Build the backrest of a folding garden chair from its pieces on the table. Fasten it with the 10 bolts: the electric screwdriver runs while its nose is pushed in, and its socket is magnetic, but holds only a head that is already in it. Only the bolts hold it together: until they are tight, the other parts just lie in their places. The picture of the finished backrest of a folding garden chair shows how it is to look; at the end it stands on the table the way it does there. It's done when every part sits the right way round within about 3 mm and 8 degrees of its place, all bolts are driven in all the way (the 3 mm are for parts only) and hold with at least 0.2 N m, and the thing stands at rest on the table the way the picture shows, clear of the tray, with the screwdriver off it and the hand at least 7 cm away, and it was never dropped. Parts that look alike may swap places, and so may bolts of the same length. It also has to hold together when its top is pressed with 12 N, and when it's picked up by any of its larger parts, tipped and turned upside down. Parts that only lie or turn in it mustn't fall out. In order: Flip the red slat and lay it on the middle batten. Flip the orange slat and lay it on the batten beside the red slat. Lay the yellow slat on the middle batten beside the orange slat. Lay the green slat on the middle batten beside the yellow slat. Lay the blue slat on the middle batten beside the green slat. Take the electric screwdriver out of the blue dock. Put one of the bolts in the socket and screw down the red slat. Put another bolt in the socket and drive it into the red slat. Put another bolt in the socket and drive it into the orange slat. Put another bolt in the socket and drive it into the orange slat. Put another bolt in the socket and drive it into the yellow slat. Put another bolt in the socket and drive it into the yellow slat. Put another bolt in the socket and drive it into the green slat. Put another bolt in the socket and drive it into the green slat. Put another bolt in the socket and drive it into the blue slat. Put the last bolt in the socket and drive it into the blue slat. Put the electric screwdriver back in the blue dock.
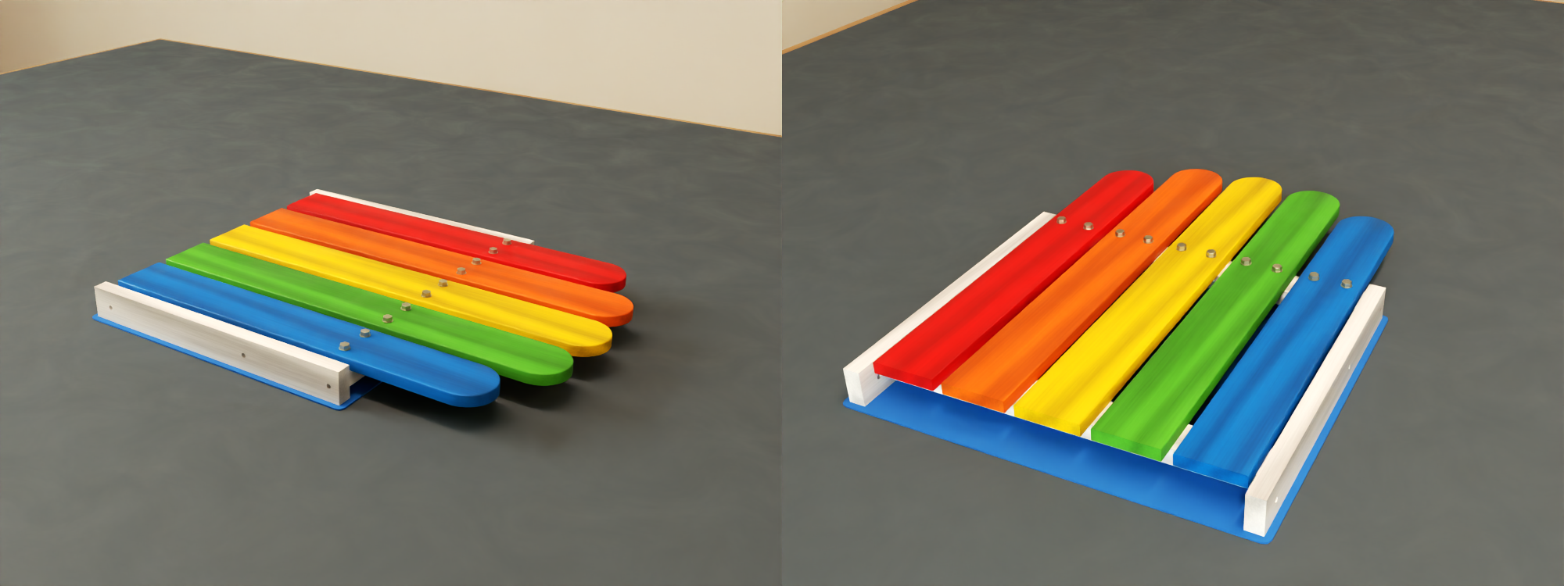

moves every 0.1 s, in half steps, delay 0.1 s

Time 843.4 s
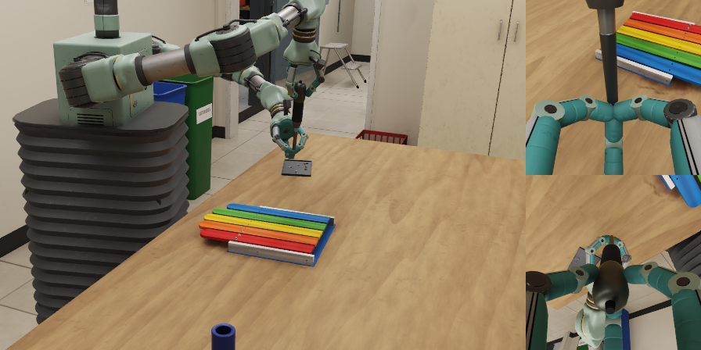C520 R529585658497597523401494512028t500475644i518510643m482510643e487548594 L529633671522549415418463457000t500508633i506496634m493496633e476588777

R494496505499544509500t499515493i487493493 Li494504495
R495496504499544509500t499515493
R496496502499544509500t499515493 Lm506503496
R496496502497546510500t499515493
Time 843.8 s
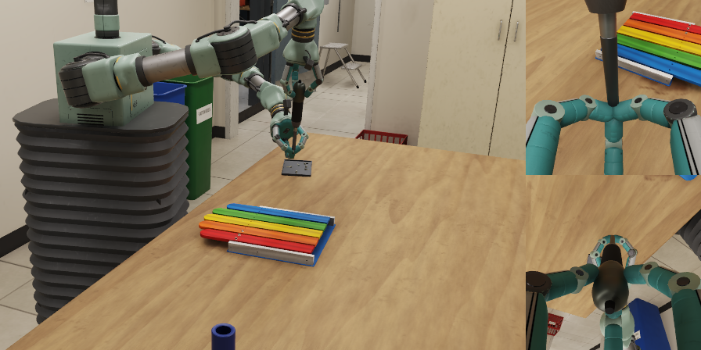C520 R529585659498597523408489538028t500475644i518510643m482510643e487549594 L529633671522549415418462457000t500508633i506496634m493496633e476588777

R496498502497546510500t499515493
R497498500499546509500t499515493
R496498499499544509500t499515493 Lt500496498i493505494m507504495
R497496498499544509500t499515493 Lt500495497i492505493m508504494
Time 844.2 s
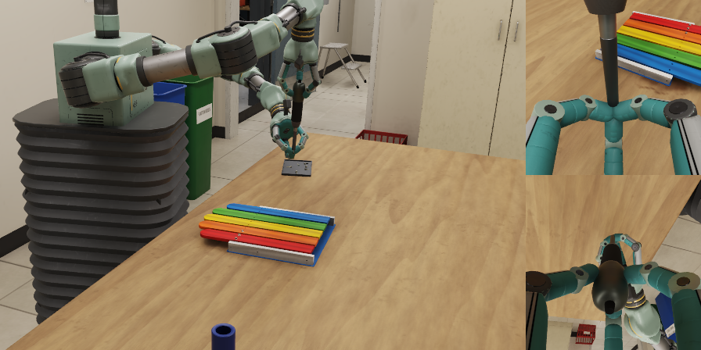C520 R529585660498598522424484563028t500475644i518510643m482510643e487549595 L529633671522549415418462457000t500508633i506496634m493496633e476588777

R497496498499544509500t499515493i487494493 Li493505494m508504495
R498496499499546509500t499515493 Lt500497498i494504495m506503496
R497498500499544509500t499515493
R496498499499534509500t499515493 Lt500496498i493505494m507504495
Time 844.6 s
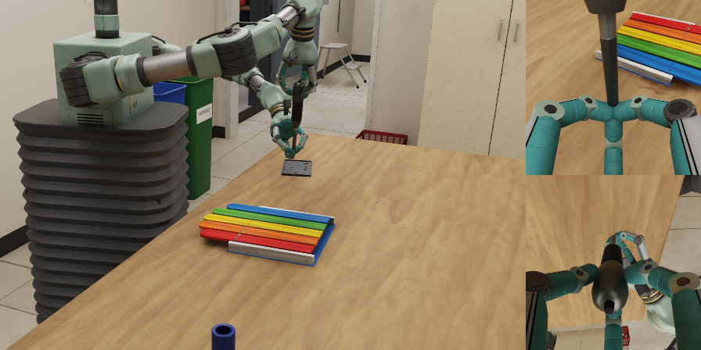C520 R529585660499598522445481582028t500475644i518510643m482510643e487550596 L529633671522549415418463457000t500507633i506496634m493496633e476588777

R497498498499518504500t499515493 Lt500496497i492505493m508504494
Rt499515493 Lt500495497i492506493
Rt499515493 Li491506492m509505493
Rt499515493i487494494 Lt500496497i492505493m508504494
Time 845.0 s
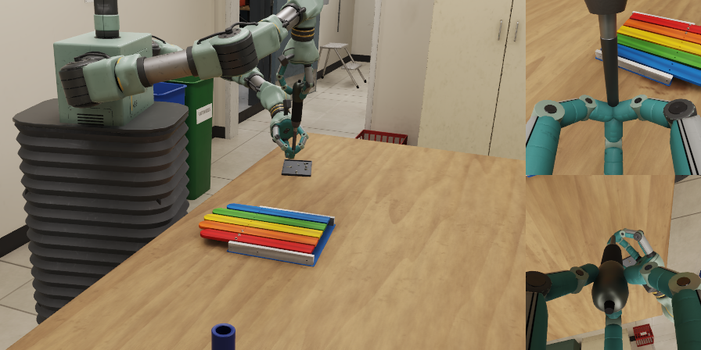C520 R529585660498598521455480587028t500475644i518510643m482510643e487550596 L529633671522549415418462457000t500507633i506496634m493496633e476588777

Rt499515493e489464502 Lt500497498i494504495m506503496
Rt499515493 Le505498496
Rt499515493 Lm507504495
Rt499515493
